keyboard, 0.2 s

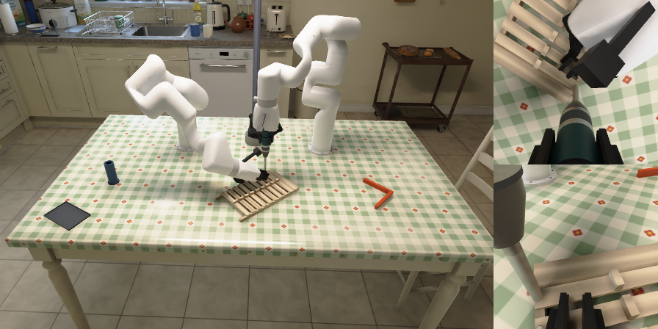R 70 847 1157, 78 49 38, 44 0 -90, 11. L 82 694 1203, 1 100 0, -95 1 31, 34. Camera 891, 0 57 82, 100 -1 0

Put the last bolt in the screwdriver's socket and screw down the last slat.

L> x34
